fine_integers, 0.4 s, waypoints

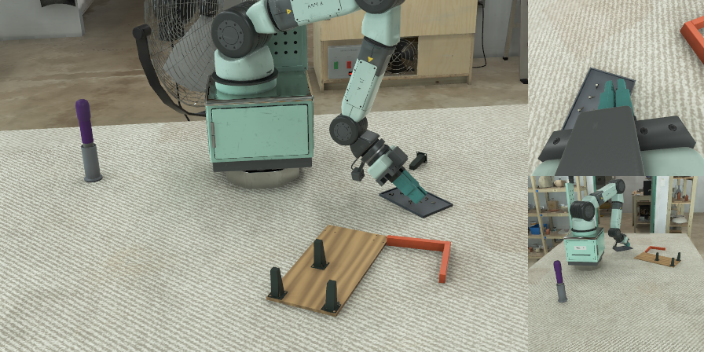R 247 352 38, 39 67 -63, 87 -50 1, 7. Camera 1819 -7 840, -91 0 -42, 3 100 -4
24664,35220,3835,-21717,-12637,-10360,657

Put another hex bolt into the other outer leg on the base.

35762,26925,5260,-26307,-11089,-7793,756
